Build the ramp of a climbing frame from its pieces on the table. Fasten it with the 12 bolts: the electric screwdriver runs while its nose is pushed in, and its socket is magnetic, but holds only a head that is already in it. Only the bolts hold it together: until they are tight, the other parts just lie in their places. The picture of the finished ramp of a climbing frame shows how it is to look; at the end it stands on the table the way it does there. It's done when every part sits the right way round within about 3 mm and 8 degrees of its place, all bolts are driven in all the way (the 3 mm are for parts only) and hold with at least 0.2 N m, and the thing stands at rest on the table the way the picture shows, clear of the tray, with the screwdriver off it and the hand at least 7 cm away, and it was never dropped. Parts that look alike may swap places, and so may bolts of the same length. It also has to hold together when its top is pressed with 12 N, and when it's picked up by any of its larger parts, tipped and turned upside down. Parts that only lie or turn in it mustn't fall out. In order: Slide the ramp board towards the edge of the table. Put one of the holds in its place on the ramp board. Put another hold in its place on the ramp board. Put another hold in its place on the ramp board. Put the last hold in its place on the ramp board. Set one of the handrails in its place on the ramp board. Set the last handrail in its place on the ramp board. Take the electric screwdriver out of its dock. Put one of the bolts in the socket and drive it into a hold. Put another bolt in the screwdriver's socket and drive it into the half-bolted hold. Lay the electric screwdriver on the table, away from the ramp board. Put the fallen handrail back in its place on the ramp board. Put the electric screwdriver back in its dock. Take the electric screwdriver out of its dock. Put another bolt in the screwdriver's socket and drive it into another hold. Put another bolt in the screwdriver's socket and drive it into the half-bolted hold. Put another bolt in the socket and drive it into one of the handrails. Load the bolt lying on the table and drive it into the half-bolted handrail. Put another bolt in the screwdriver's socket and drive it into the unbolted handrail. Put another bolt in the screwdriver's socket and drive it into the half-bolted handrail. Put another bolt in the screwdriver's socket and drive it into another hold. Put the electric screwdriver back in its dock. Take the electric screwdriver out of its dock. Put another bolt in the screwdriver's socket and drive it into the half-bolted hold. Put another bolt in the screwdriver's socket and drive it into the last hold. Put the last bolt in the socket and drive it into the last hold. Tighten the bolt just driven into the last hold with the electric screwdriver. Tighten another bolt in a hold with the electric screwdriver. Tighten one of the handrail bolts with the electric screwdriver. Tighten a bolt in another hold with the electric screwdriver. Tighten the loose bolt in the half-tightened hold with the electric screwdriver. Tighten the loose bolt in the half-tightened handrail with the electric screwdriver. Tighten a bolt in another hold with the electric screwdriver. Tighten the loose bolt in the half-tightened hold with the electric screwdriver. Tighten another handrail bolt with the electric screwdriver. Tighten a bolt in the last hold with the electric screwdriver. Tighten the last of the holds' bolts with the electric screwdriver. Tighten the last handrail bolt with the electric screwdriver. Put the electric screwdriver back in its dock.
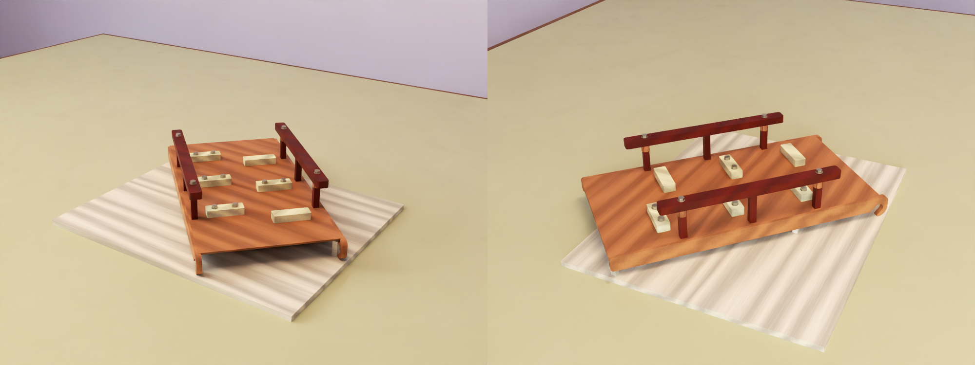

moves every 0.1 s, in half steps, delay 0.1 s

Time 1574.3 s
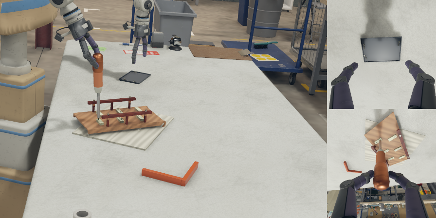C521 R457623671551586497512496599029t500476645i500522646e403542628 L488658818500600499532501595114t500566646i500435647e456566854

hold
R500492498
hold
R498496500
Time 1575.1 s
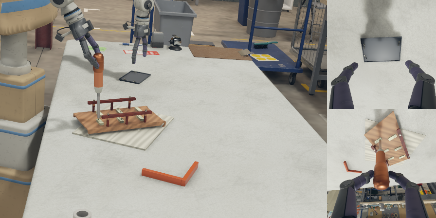C521 R458623671551586497512496599029t500476645i500522646e403542629 L488658818500600499532501595114t500566646i500435647e456566854

R498498500
hold
hold
hold
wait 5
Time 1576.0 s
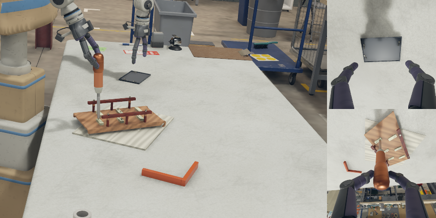C521 R458623671551586497512496599029t500476645i500522646e403542629 L488658818500600499532501595114t500566646i500435647e456566854

hold
hold
hold
hold
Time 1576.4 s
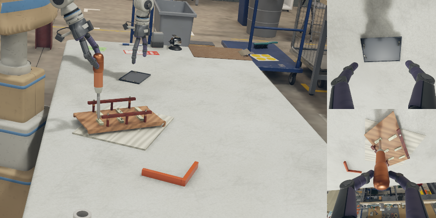C521 R458623671551586497512496599029t500476645i500522646e403542629 L488658818500600499532501595114t500566646i500435647e456566854

hold
hold
hold
hold
